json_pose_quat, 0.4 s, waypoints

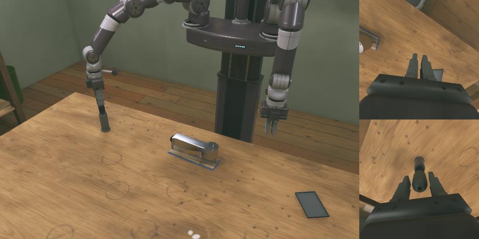R 481 -482 174, 1 0 -100, 59 80 0, 48. L 352 289 173, 0 0 -100, -32 95 0, 13. Base. Camera 1332 421 861, -72 -40 -56, -48 88 -1
{"right": {"position": [0.481, -0.482, 0.174], "rotation": [0.003, 0.312, 0.950, 0.001], "gripper": 0.048}, "left": {"position": [0.352, 0.289, 0.173], "rotation": [0.001, -0.164, 0.987, 0.002], "gripper": 0.013}, "base": [0.000, 0.000, 0.000]}

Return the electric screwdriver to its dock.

{"right": {"position": [0.482, -0.481, 0.202]}}
